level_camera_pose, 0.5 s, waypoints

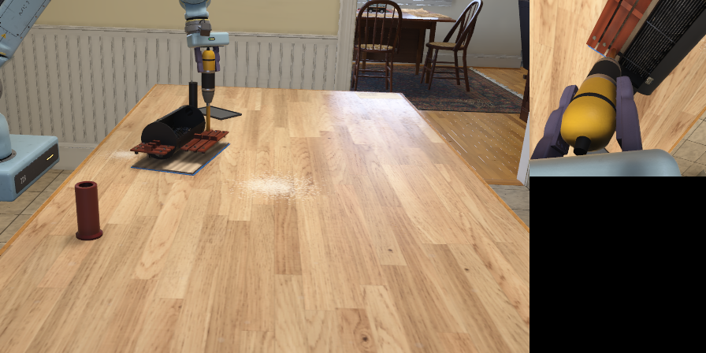R -153 275 1583, 13 97 -23, -87 0 -49, 36. Base. Camera 488, 1 34 94, 100 -3 0
R462569646513597477413500451036 B500500500

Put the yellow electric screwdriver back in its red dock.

R462567645513597477413500451000
